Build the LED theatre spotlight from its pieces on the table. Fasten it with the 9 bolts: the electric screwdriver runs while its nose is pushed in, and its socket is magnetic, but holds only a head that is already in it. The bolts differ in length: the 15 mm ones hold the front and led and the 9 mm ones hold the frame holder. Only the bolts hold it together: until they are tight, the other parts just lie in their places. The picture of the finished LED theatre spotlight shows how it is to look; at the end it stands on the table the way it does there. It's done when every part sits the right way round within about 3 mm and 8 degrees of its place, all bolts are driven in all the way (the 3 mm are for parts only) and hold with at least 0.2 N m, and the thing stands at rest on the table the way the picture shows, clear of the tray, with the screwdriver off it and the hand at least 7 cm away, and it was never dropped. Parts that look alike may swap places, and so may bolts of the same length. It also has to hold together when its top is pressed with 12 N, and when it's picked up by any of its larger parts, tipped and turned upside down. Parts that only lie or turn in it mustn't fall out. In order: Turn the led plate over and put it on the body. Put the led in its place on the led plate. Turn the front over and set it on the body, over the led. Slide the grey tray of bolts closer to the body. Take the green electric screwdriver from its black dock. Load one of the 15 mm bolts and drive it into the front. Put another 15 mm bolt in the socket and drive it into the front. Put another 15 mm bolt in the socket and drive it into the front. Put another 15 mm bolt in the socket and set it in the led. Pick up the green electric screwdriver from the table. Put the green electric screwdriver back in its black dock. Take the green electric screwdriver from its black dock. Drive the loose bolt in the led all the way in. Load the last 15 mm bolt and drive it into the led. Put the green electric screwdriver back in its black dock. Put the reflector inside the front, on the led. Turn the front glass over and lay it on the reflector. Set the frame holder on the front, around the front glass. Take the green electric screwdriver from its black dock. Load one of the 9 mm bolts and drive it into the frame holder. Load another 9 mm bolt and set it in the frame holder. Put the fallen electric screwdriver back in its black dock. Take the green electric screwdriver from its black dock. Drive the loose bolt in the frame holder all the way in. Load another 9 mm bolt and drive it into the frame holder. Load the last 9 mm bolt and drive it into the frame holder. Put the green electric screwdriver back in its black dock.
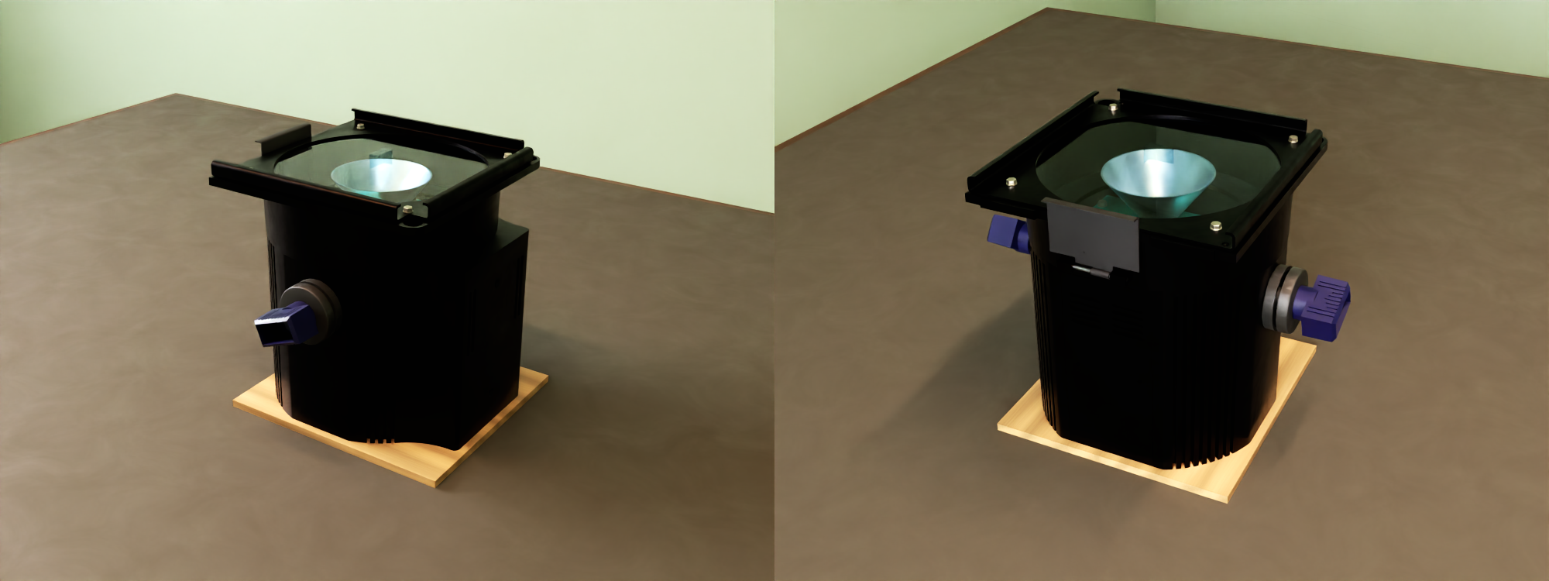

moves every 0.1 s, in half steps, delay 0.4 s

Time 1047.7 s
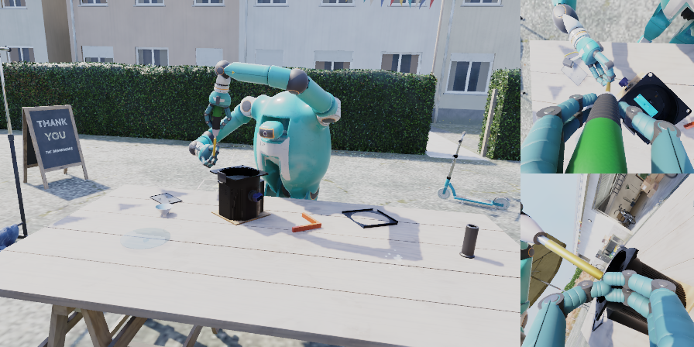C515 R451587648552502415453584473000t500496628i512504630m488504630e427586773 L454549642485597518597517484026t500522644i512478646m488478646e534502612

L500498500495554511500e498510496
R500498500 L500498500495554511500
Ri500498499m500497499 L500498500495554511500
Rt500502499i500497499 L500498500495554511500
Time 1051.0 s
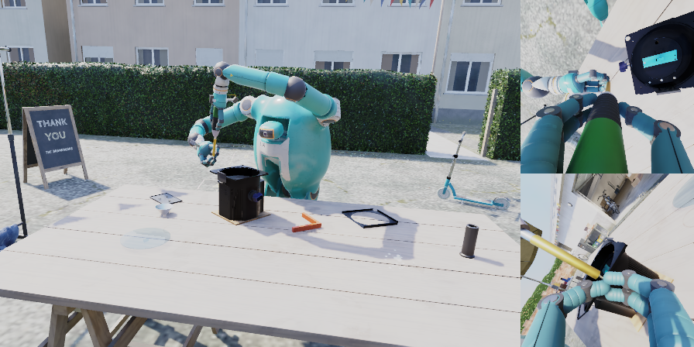C515 R450589649551522417441579484000t500495629i512504631m488504631e417571772 L453550642487597521537525411026t500522644i512478646m488478646e531509610

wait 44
R498500503
R494502513t500499500i500501500m500501500
R489506519t500496500i500505500m500505500
R487506522t500491501i500509500m500509500
R488504521
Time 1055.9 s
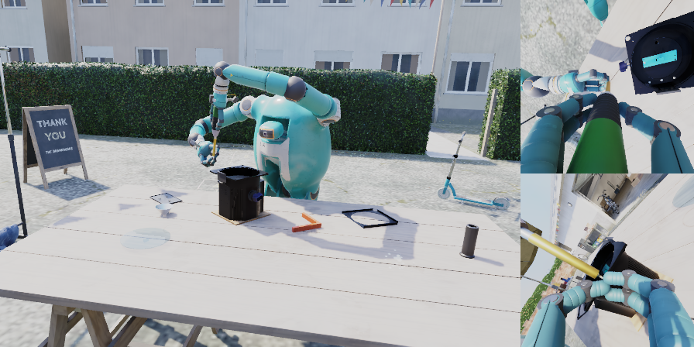C515 R450589649551522417441579485000t500495629i512504630m488504630e417571772 L453550642487597521537525411026t500522644i512478646m488478646e532508610

R494500513t500495500
hold
hold
hold
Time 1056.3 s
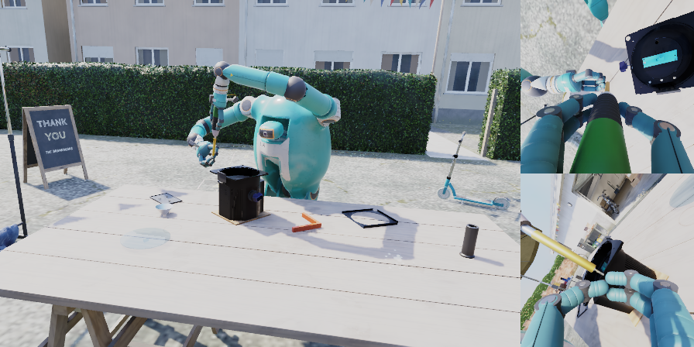C515 R448590652551522417441579485000t500493629i512506630m488506630e419571776 L453550642487597522537525411026t500522644i512479646m488478646e532508610

hold
hold
hold
hold
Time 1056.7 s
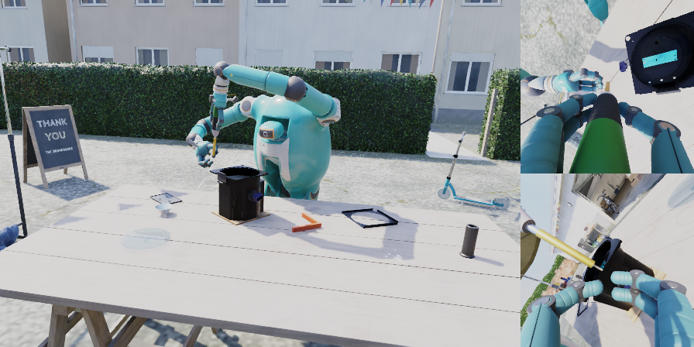C515 R447590654551522417441579485010t500486629i512513631m488513631e419571778 L453550642487597522537525411026t500522644i512479646m488478646e532508610

hold
hold
hold
hold
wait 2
